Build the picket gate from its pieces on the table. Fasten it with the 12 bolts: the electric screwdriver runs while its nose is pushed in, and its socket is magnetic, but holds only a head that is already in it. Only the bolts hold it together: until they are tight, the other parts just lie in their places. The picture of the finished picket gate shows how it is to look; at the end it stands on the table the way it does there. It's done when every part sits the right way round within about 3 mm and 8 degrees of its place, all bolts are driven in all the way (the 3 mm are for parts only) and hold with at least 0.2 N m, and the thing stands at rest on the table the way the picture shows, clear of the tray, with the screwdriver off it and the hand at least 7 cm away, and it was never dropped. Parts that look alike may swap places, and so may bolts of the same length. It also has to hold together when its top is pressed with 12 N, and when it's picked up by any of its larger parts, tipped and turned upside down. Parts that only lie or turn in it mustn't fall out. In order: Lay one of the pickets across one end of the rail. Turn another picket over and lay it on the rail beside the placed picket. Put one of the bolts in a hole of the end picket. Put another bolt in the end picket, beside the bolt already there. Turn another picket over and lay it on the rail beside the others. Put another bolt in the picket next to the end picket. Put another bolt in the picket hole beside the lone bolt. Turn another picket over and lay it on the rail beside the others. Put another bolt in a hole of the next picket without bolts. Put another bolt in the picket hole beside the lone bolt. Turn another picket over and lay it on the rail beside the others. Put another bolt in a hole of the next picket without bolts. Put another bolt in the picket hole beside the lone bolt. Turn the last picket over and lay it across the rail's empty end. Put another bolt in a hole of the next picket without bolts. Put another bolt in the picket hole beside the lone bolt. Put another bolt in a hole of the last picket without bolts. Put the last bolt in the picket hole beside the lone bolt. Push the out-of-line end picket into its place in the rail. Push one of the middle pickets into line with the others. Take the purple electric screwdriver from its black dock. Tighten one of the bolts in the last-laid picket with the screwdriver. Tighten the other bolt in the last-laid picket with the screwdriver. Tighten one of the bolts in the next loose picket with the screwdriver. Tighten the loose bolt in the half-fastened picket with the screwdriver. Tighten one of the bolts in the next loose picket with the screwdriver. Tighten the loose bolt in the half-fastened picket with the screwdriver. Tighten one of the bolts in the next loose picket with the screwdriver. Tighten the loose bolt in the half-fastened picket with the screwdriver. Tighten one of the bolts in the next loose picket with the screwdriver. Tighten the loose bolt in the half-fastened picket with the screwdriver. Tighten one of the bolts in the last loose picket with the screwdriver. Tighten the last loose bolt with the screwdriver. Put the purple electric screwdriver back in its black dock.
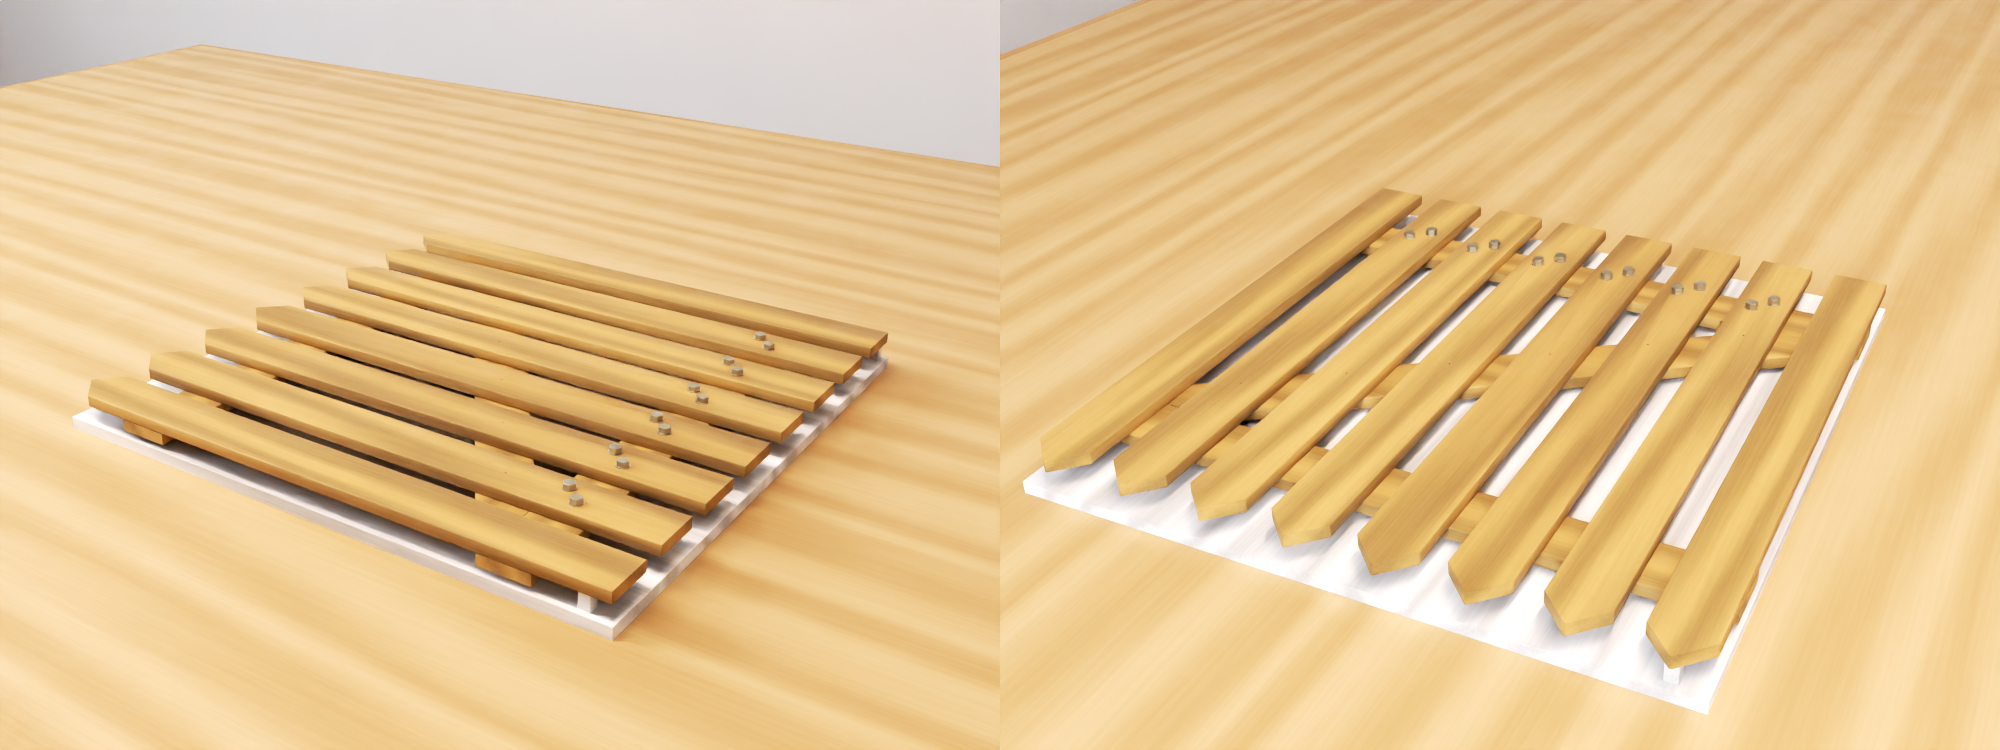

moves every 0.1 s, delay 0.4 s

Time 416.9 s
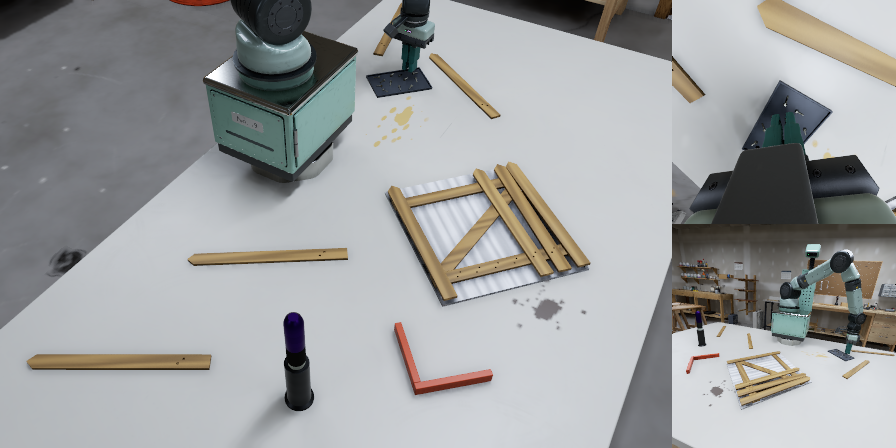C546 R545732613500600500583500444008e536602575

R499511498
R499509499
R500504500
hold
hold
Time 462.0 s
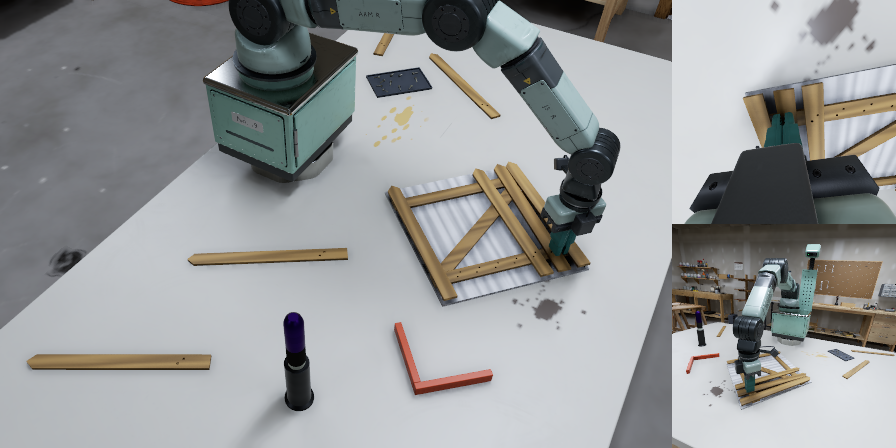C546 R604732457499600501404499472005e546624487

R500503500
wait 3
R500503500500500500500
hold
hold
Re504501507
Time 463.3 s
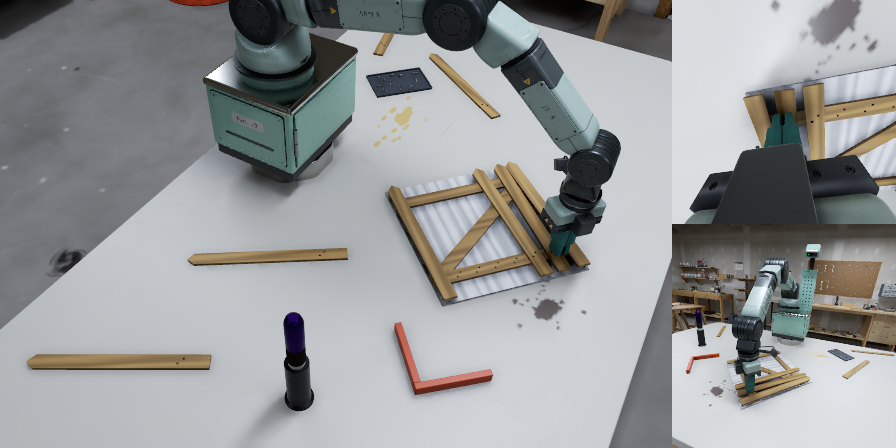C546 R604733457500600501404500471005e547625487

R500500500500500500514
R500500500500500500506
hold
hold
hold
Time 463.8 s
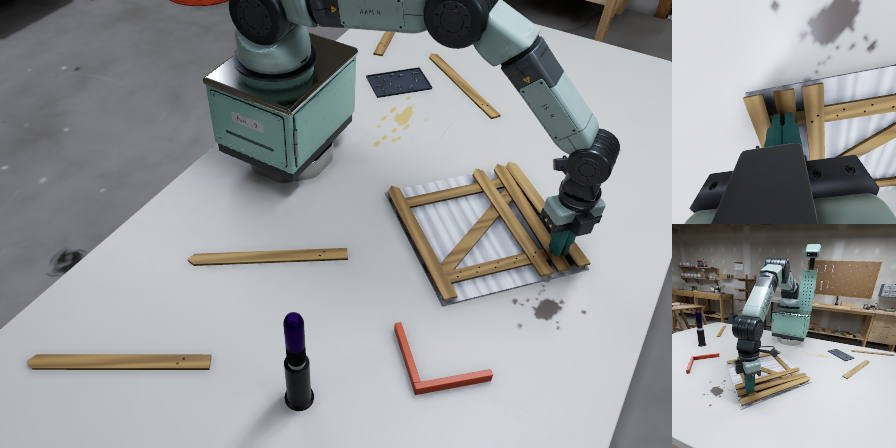C546 R604733457500600501404500472005e547624488

hold
hold
hold
hold
hold
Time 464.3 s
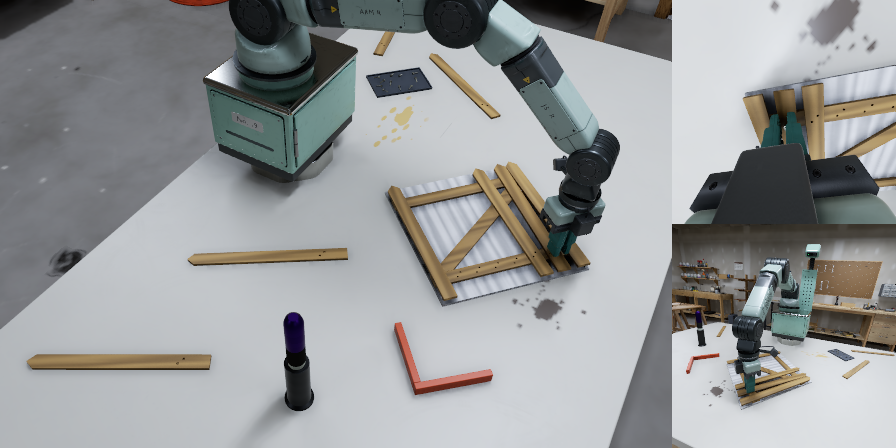C546 R604733457500600501404500472011e547624488

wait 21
R500499500
R500497500
R500494499
R500490499
R500488503
R500487509
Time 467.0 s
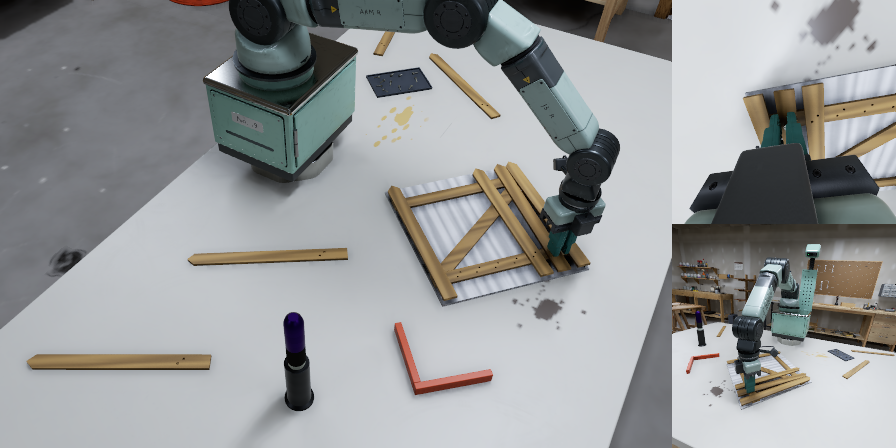C546 R604732457500600501404500472011e547624488

R500489519500500500503
R499492528
R497495540
R494497548500501501497
R492499554
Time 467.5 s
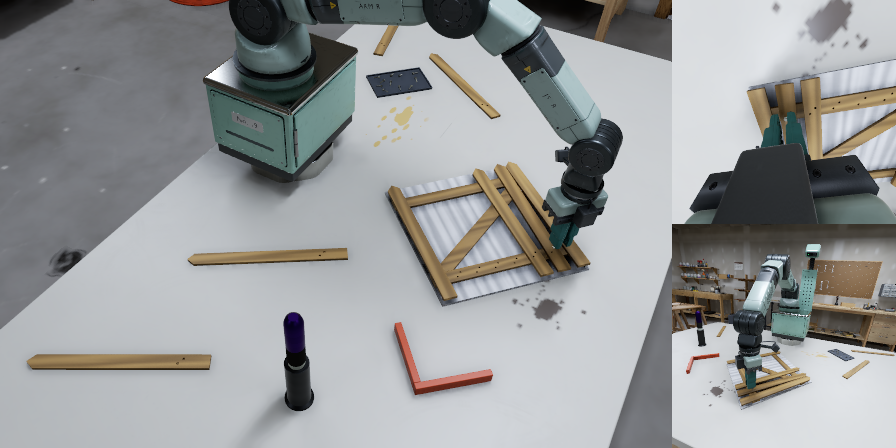C546 R604727459500600501404501471011e546619489

R491500553500501500497
R490499554
R490498552
R489499551
R487500552500501501500
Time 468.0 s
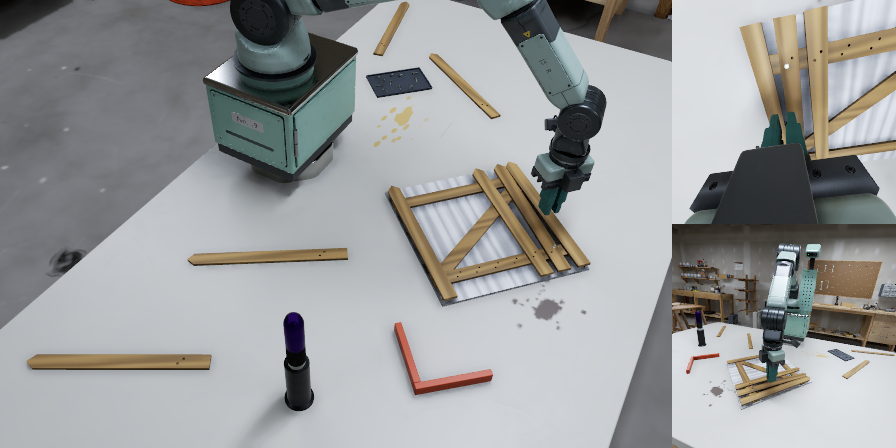C546 R601725483500600501404500472010e548607505

R485500550
R484501550500501500503
R483500548500501500503
R481499550500501500503
R481499549500501500497
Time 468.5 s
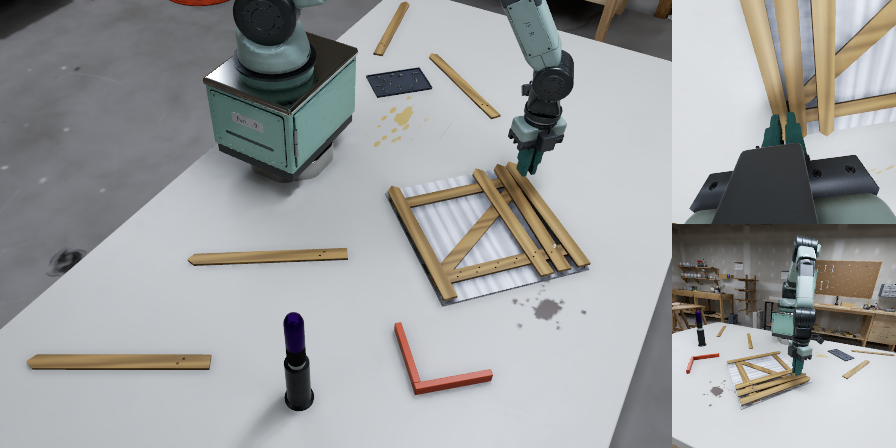C546 R596724508500600501404500474010e548601518

R480500550
R480499550
R479498549501501500500
R479499549
R478501548500501500500
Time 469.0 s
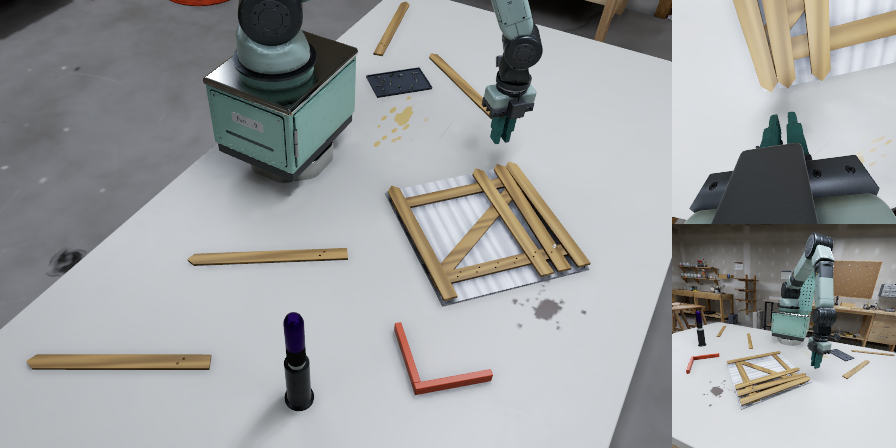C546 R585724536500600500403500475011e545594539

R478501548
R477500548500501500503
R476500549500501500503
R476502547500501500497
R477504545500501500500
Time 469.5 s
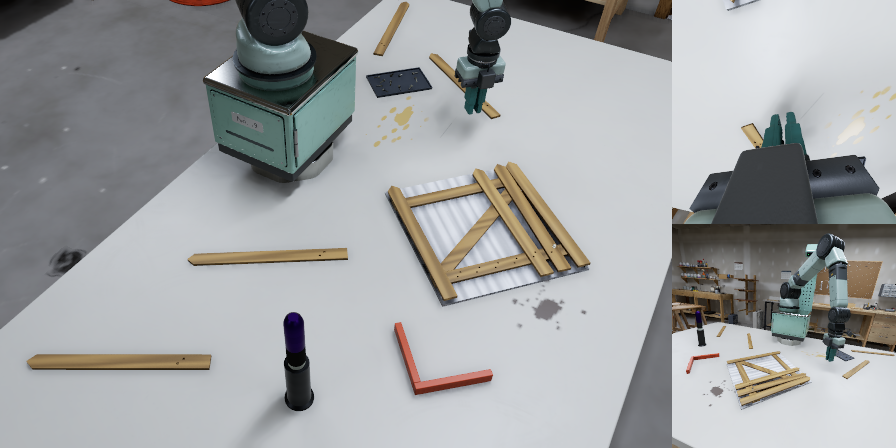C546 R575724560500600501403500477009e540592554

R474505546500501500500
R474506544
R476508540500501500500
R481511532e489510521
R486512522
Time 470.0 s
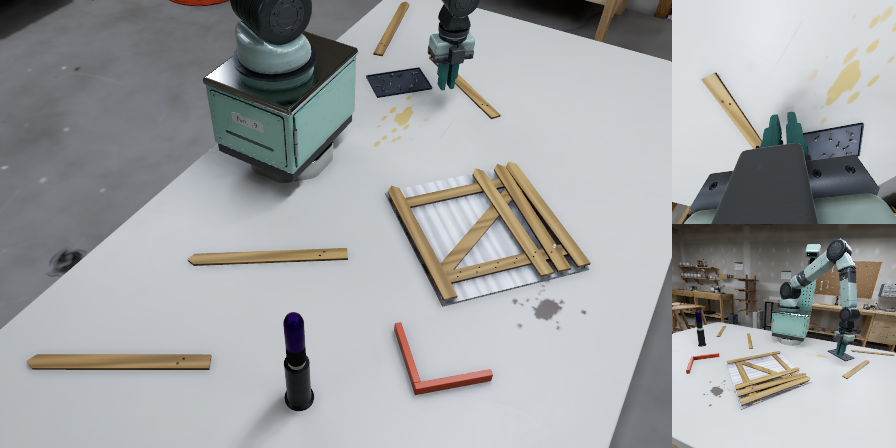C546 R563725585500600500402500479008e530592573

R492511513
R496509506
R500505501
R500502500
hold
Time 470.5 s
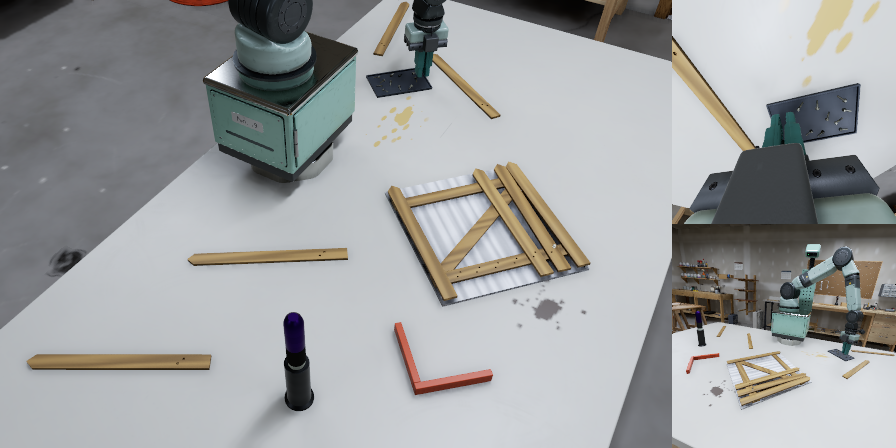C546 R552730603500600500402500480008e523597587

R500500500
hold
hold
hold
hold
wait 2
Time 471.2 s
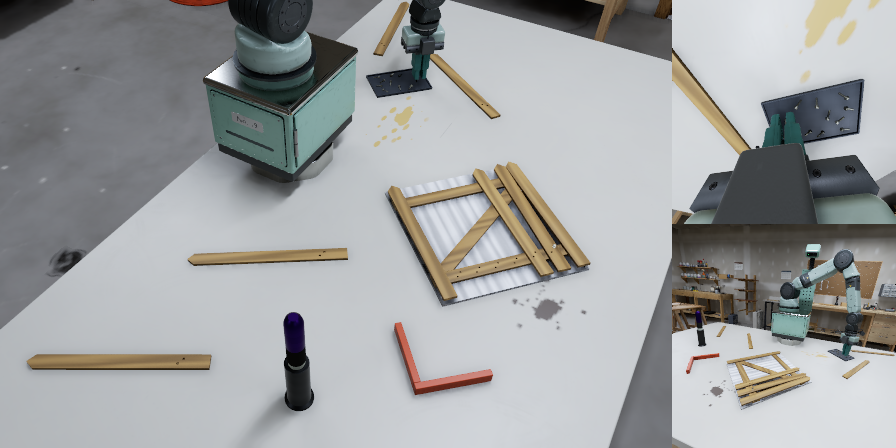C546 R551732605500600500402500480008e523599588

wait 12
R500502501
R500505502
R499508503
R499511504
R500511503
R500509501
R500505500
hold
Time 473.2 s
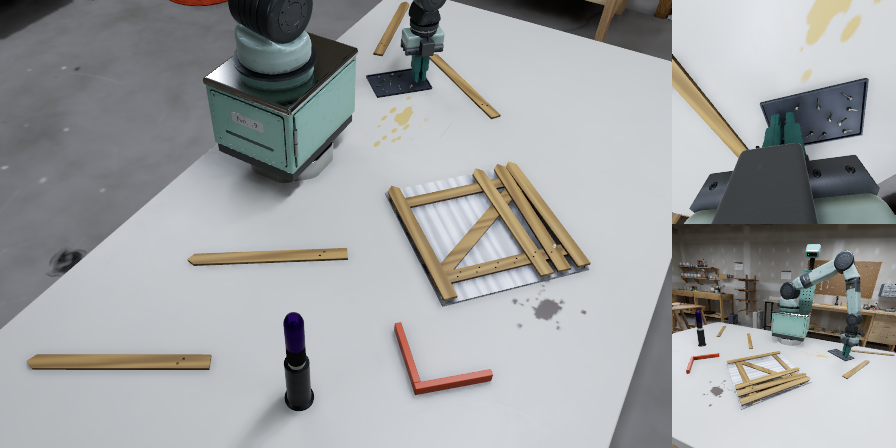C546 R551735606500600500402500480008e523600589

R500500500500501500500
hold
hold
hold
hold
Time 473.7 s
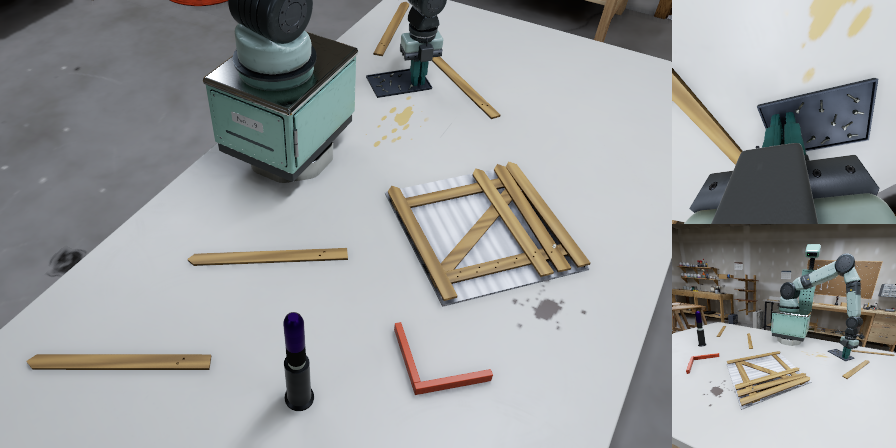C546 R550738606500600500402500480008e524604590

hold
R500501500
R500502500
R500502500500500500492
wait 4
R501502500
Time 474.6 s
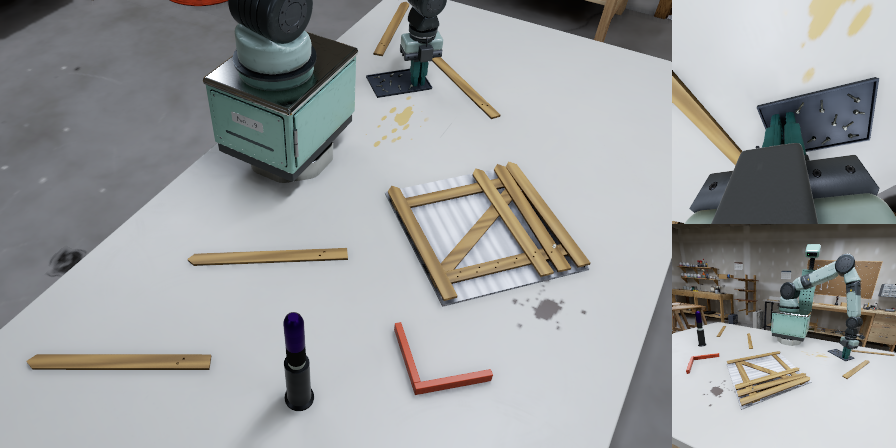C546 R550738606500600500402500481008e524604590

hold
hold
R500501499
hold
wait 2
R500501500
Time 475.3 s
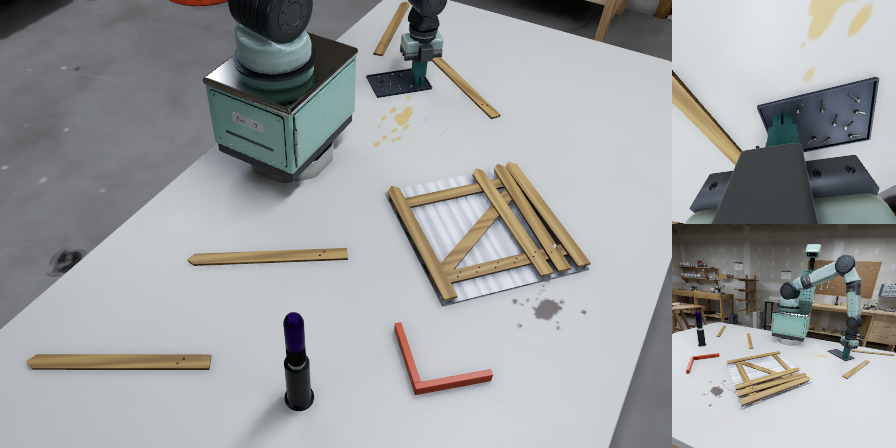C546 R551738606500600500402500481002e525604590

hold
Re495502505
hold
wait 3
R500499500
R500496500
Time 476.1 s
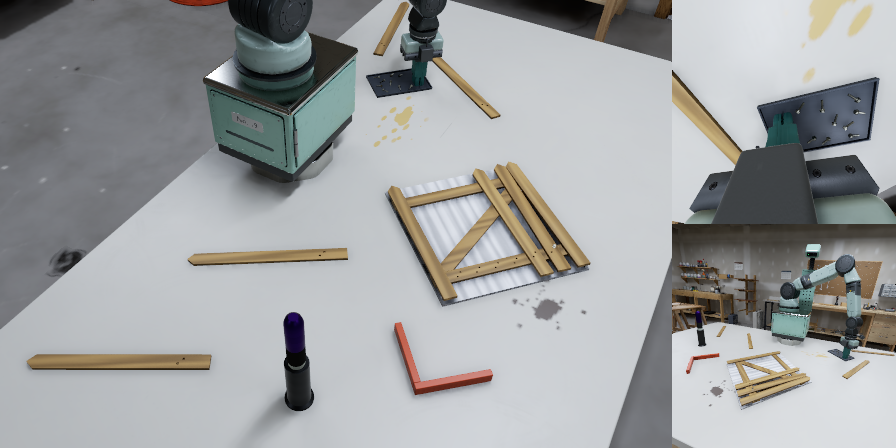C546 R551738606500600500402500481002e523604591

R500492500
R501488499
R502485494
R505485487
R510485478500499500500
R514486471
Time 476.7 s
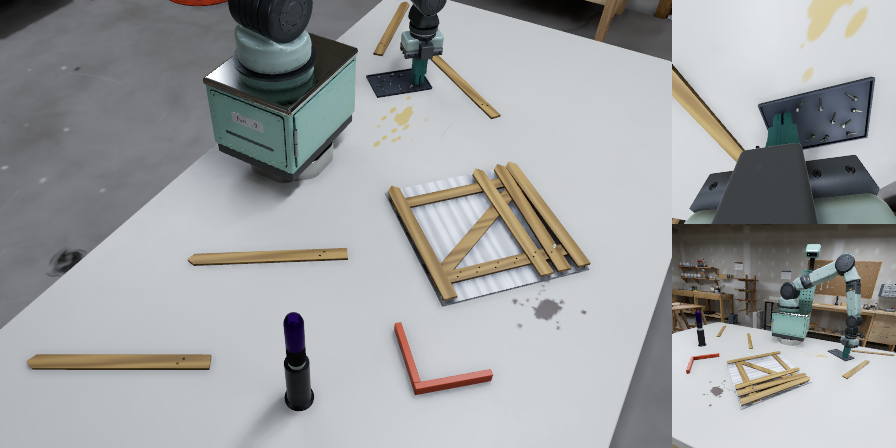C546 R551736606500600500402500481002e523603591

R517488463
R520490457500499501500
R522490453
R520492454
R520495453500499500500
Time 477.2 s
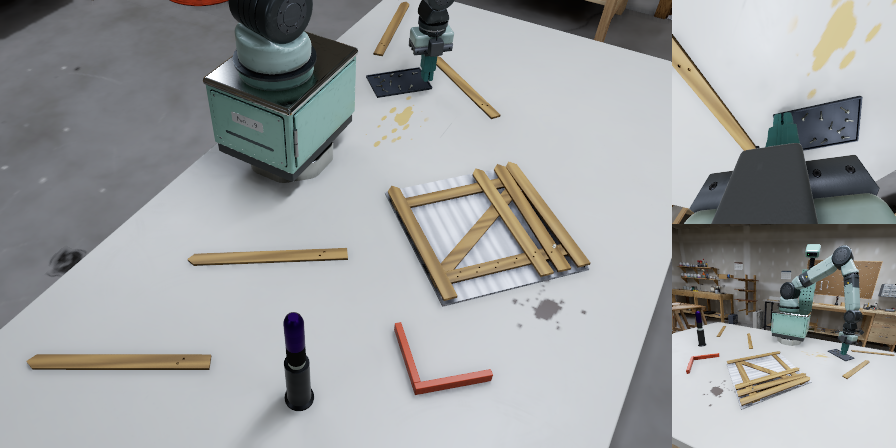C546 R556728593501600500402501480002e526594581

R520498453
R520499452
R519500452500499500500
R519500453
R518499453
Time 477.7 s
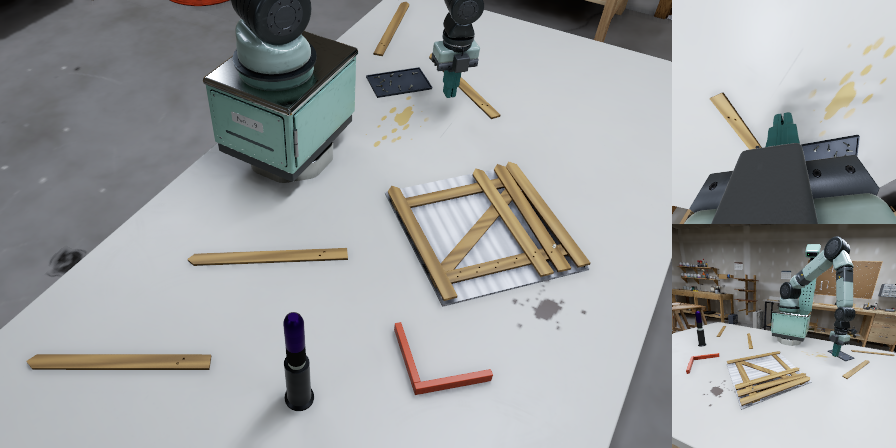C546 R566724571500600501402500478002e534591566

R517499454500499500500
R518500454
R519501453
R520501453
R521502451499499499500
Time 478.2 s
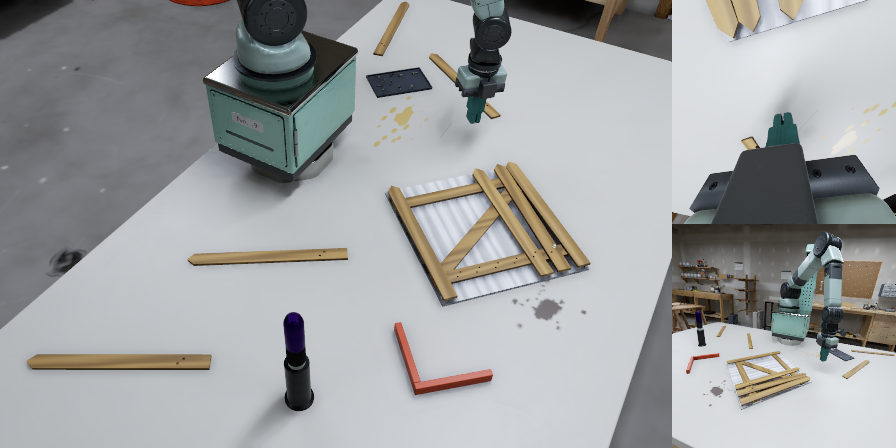C546 R577724544500600501403500476002e542592544

R521503452
R521504454500499500500
R520504455
R517507460500499500500
R513509467
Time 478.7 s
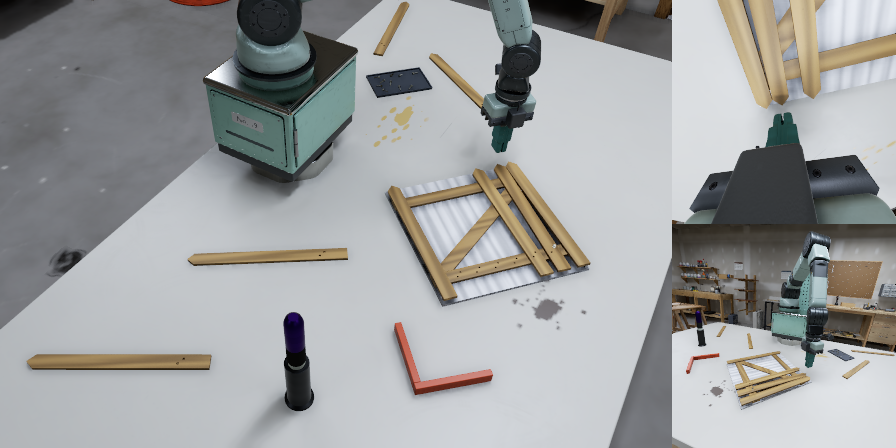C546 R588725519500600500403500475002e546597527

R510511475
R507510485
R503509493
R501506499
hold
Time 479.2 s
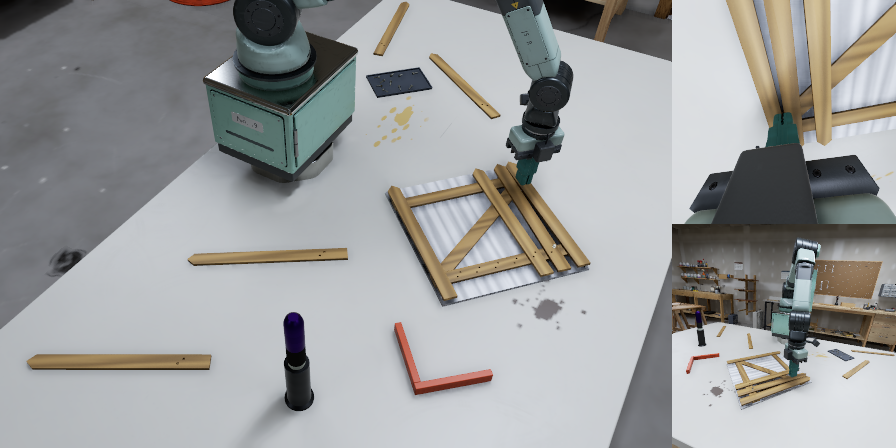C546 R596728500499600501403500474002e549604516

hold
hold
hold
hold
hold
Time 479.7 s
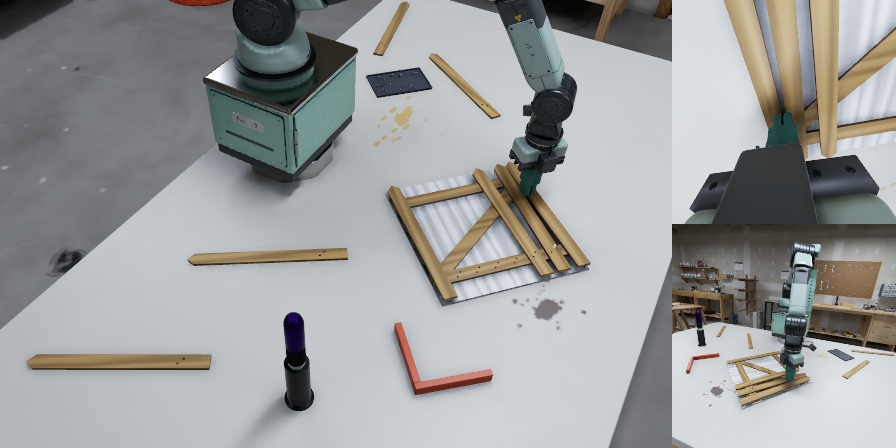C546 R597732498500600501403500474002e551608514

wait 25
R500498500
R500496499
R500492499
R499490500
R498488501
R497488504501499501500
R494490508502499503500
R490493513503499505500
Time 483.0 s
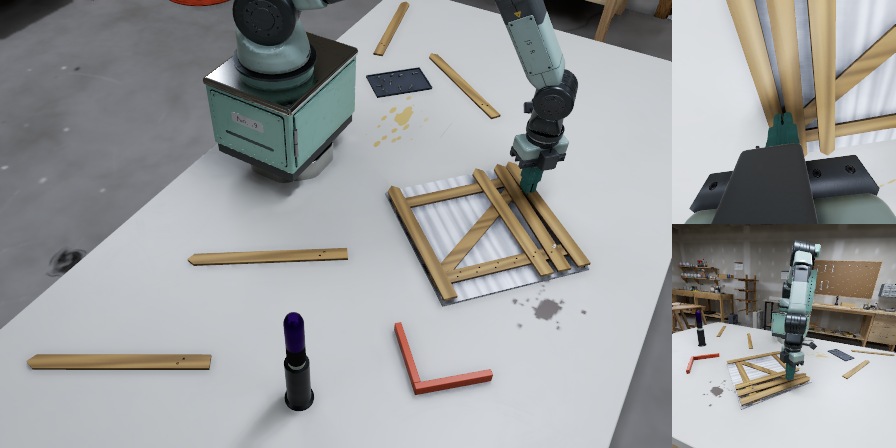C546 R597729497500600500403500474002e550606514

R487498518503499506500e498496502
R485504520503499506500
R485510520504499506500
R486514519504499506500
R490516514503499505500
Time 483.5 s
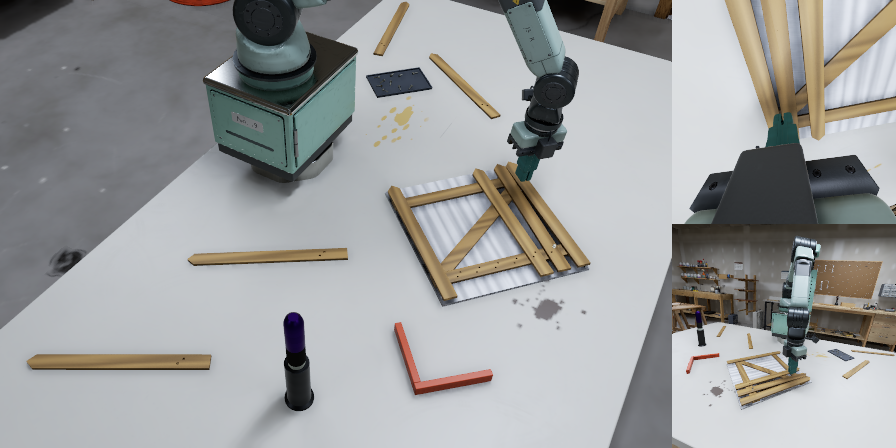C546 R593724502495600503404496472002e548602515

R493515509
R496511503
R498506501500500500500
hold
R500501500
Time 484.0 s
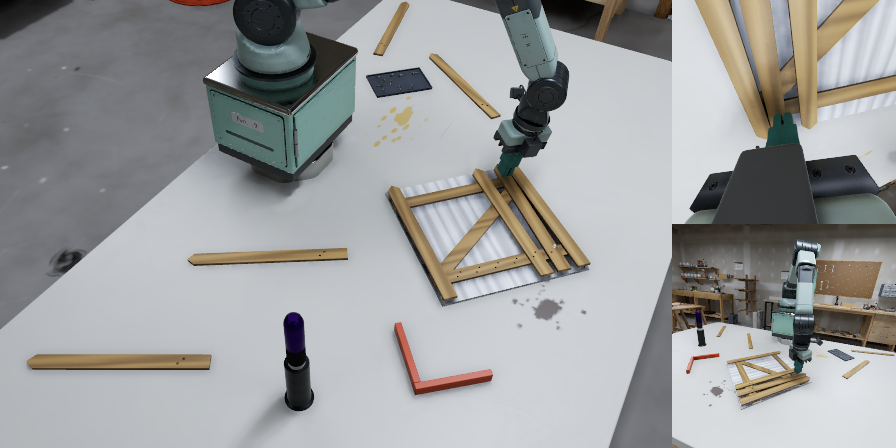C546 R586731511485598509405488470002e550606516

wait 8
R500501500
R500502500
hold
R500502500
hold
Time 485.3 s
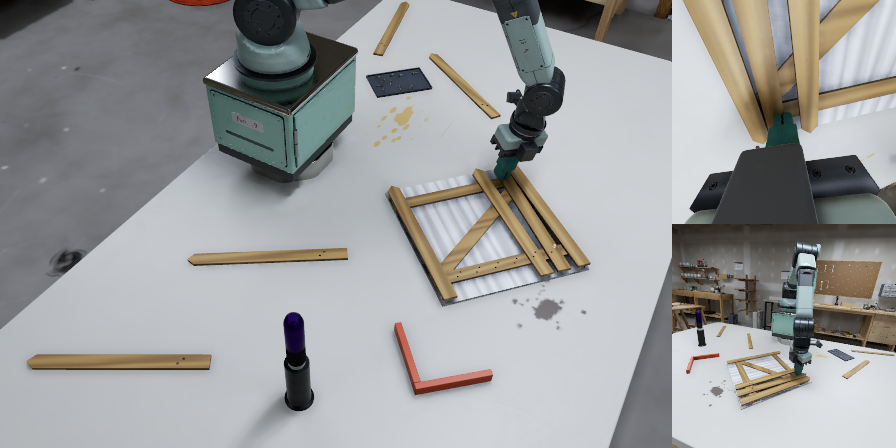C546 R586733511485598509405488470002e551607516

hold
hold
hold
hold
hold
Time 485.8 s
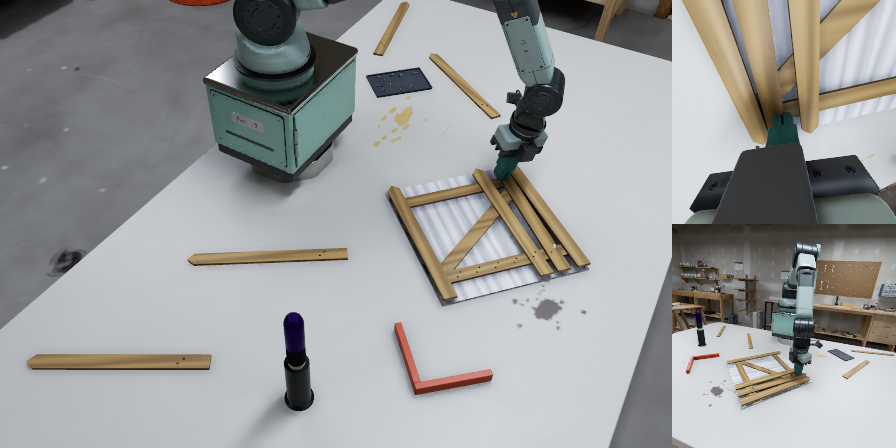C546 R586733511485598509405488470002e551607516

hold
R501501500
hold
R502501500
hold
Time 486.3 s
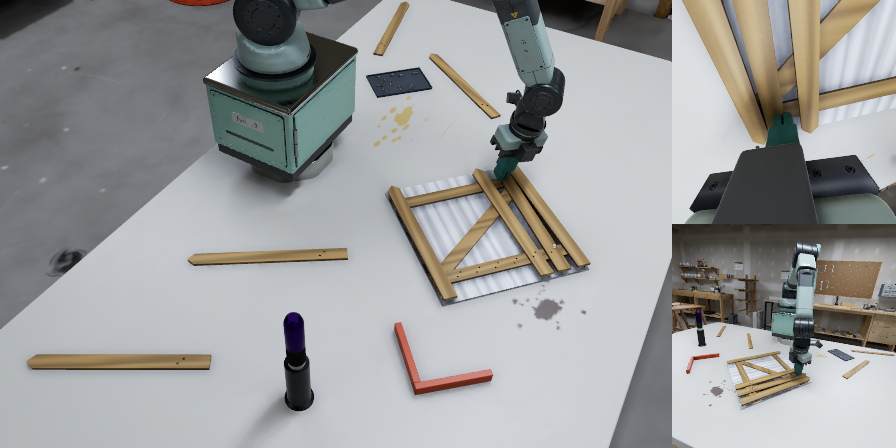C546 R586733511485598509405488470002e551607516

hold
hold
hold
hold
hold
hold
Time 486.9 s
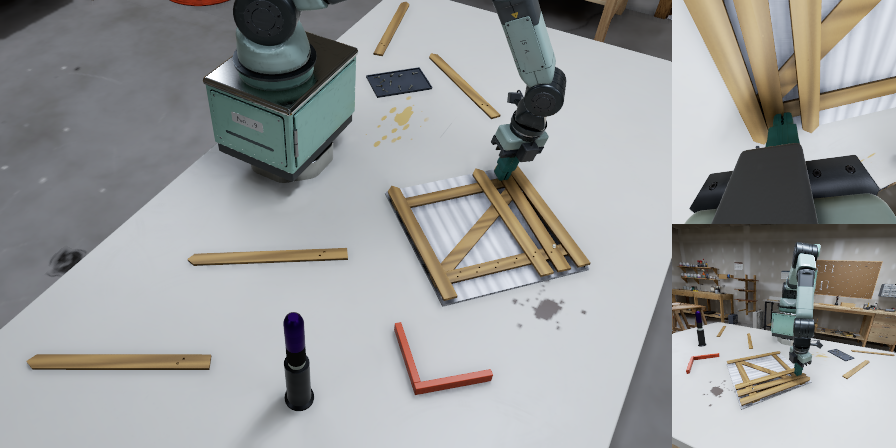C546 R586733511485598509405488470002e551608516

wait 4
R502499499
R503497498500500499500
R506494494499500498500
R510491489498501496500
R514492482497502494500
R516495478496502493500
R517499478496501493500
R515503481496501494500
R510505485497501496500
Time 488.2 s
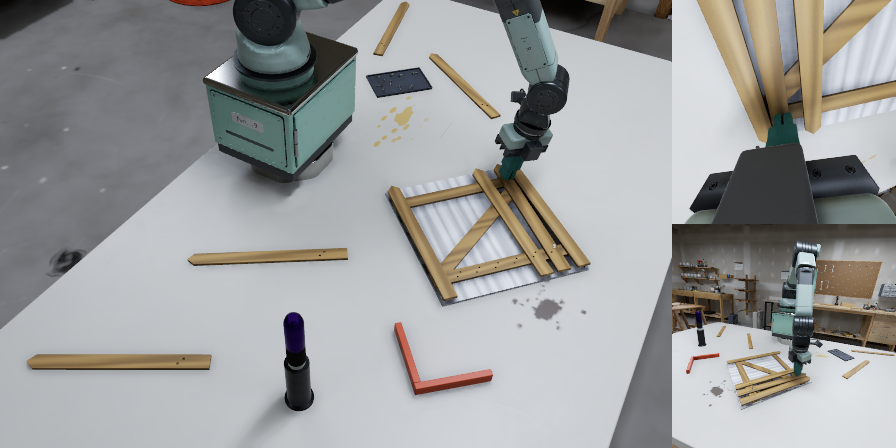C546 R589731509488599508405490471002e550606516

R506504491498500497500
R503502496
hold
R500500500
hold
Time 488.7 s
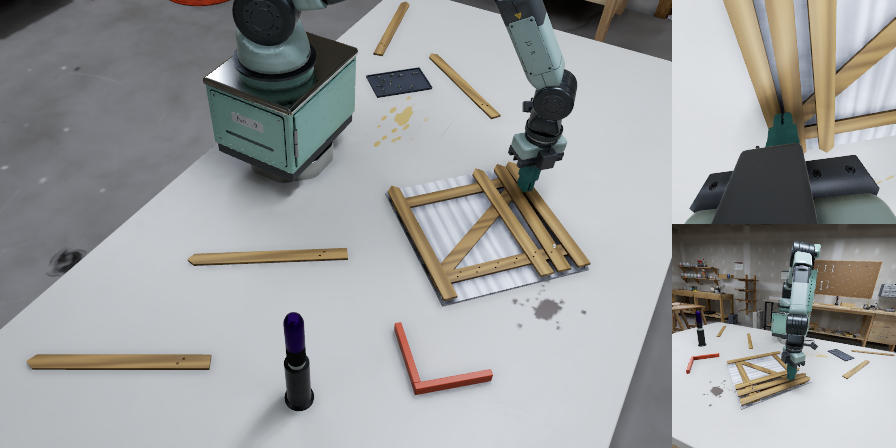C546 R597731498499600501403499474002e550608513

hold
R500500500
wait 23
R500501500
R499503500
R499505500
R499506499500501500500
R499505499
hold
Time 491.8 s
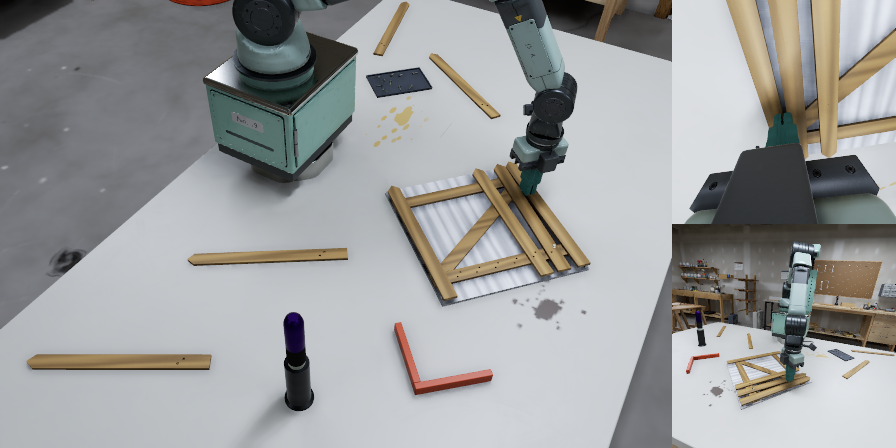C546 R597731498500600501404500473002e550608513

hold
hold
hold
hold
hold
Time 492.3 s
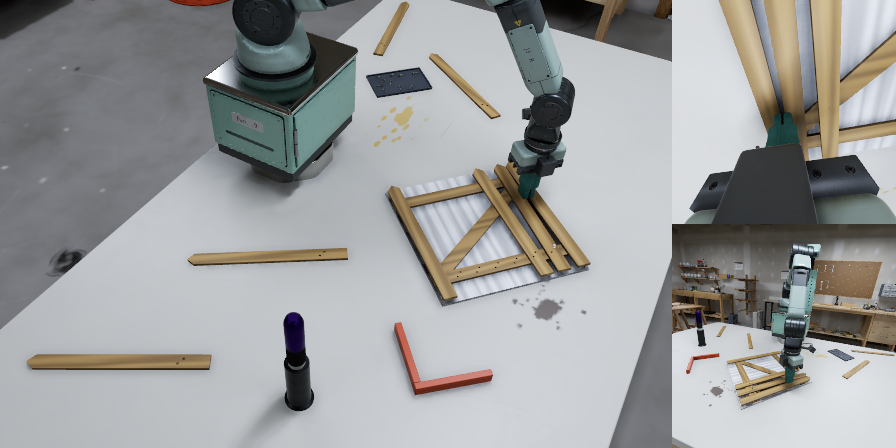C546 R596734497500600501403500474002e551609512

hold
hold
R500500500500500500514
R500500500500500500511
hold
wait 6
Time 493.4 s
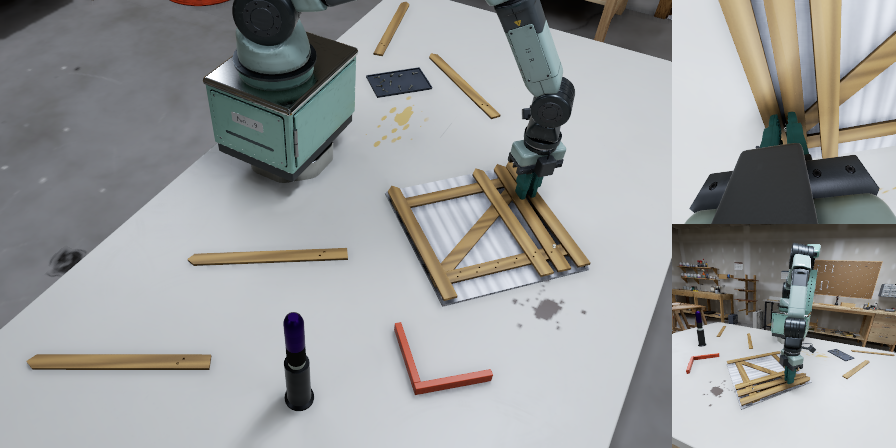C546 R596734497500600501403500474013e551609512

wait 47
R500500501
R499500503
R499499503
hold
hold
hold
hold
hold
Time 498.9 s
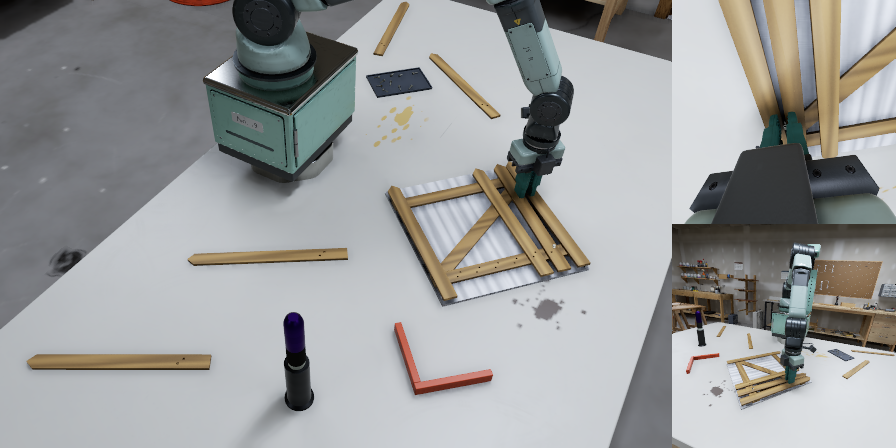C546 R596733498500600501403500474013e551609513

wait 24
R500500500501500500497
R500500500501500500508
R500500500500500500500
R500500501500500500497
hold
hold
hold
hold
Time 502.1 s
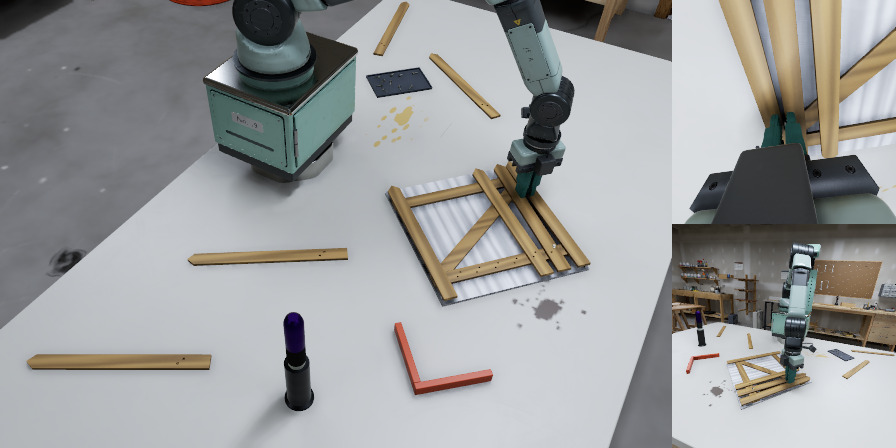C546 R596733498500600501403500474011e551609512

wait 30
R500500500500500500497
R500498500
R500496500
R500493500500500500506
R500490500
R500488500
R501488499
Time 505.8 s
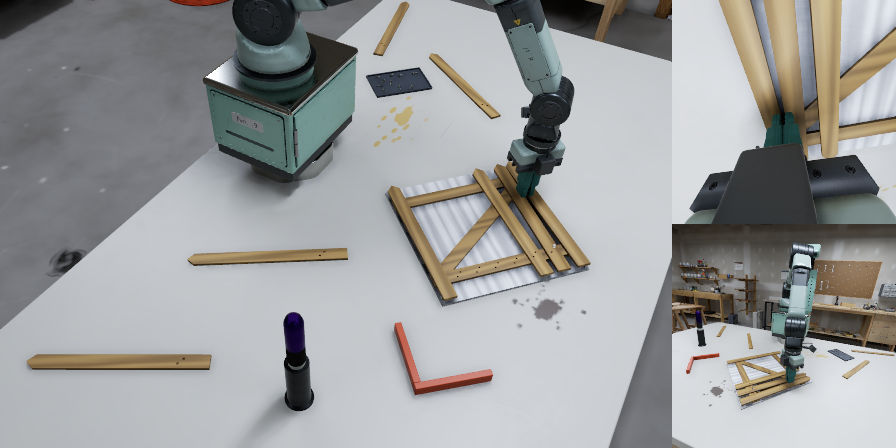C546 R596733498500600502403500474005e551608512

R502489496
R502490490
R502492483500499500500
R503494475
R504497468
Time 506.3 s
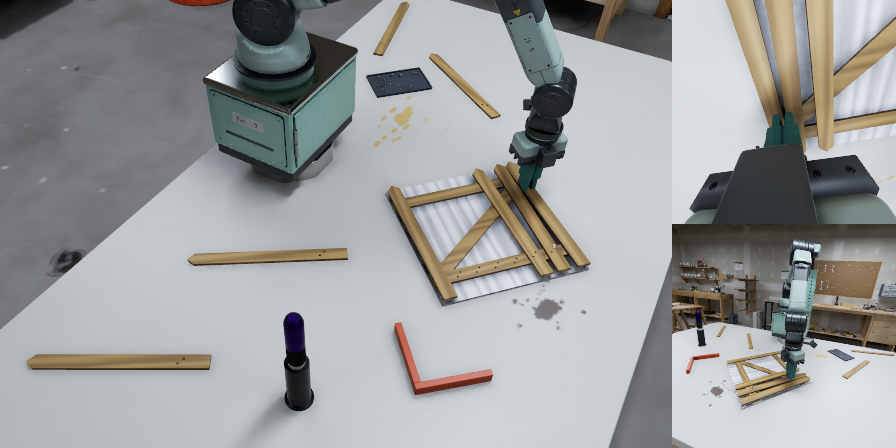C546 R597727498500600502403500474005e549604513

R505499464
R505500461499499500500
R506499460
R505500461
R505501460
